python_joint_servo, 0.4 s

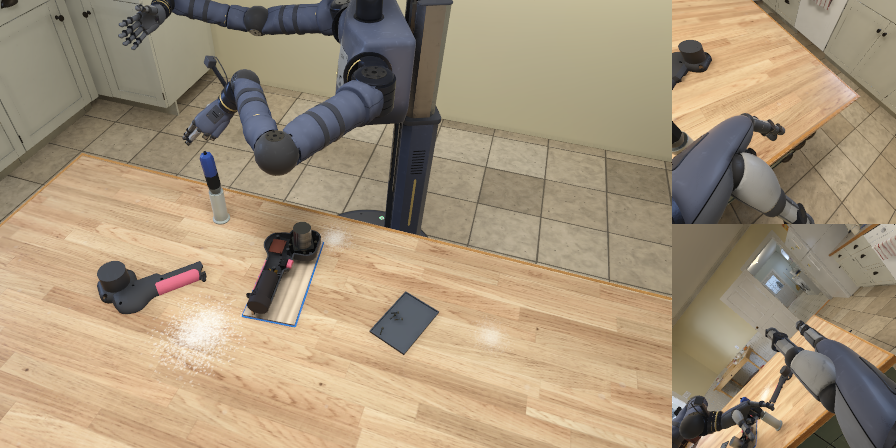R joints 73 29 -27 34 124 -94 9, 645 -222 340, -50 86 -6, 86 51 3, 48, tips 69 88 87, 34 146 94, 5 156 99, -23 148 93, -49 124 82. L joints 90 47 -91 127 50 -75 148, 521 82 186, 27 -65 -71, -72 -63 30, 96, tips 15 13 123, 24 -106 124, 6 -106 126, -10 -40 66, -21 -39 60. Torso joints 611. Base. Camera 288 1348 1016, -8 -71 -70, -99 11 0
right.servo_j([1.268, 0.505, -0.472, 0.598, 2.169, -1.642, 0.161])
right.gripper.move(0.048)
right.move_thumb(0.069, 0.088, 0.087)
right.move_index(0.034, 0.146, 0.094)
right.move_middle(0.005, 0.156, 0.099)
right.move_ring(-0.023, 0.148, 0.093)
right.move_little(-0.049, 0.124, 0.082)
left.servo_j([1.573, 0.813, -1.592, 2.219, 0.864, -1.314, 2.575])
left.gripper.move(0.096)
left.move_thumb(0.015, 0.013, 0.123)
left.move_index(0.024, -0.106, 0.124)
left.move_middle(0.006, -0.106, 0.126)
left.move_ring(-0.010, -0.040, 0.066)
left.move_little(-0.021, -0.039, 0.060)
torso.move(0.611)
base.move(0.000, 0.000, 0.000)

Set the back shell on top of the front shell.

right.servo_j([1.269, 0.504, -0.472, 0.597, 2.168, -1.642, 0.160])
right.move_thumb(0.068, 0.088, 0.087)
right.move_middle(0.005, 0.157, 0.098)
right.move_ring(-0.023, 0.147, 0.094)
left.servo_j([1.590, 0.835, -1.598, 2.164, 0.928, -1.284, 2.443])
left.gripper.move(0.093)
left.move_thumb(0.015, 0.008, 0.125)
left.move_index(0.024, -0.098, 0.126)
left.move_middle(0.006, -0.101, 0.126)
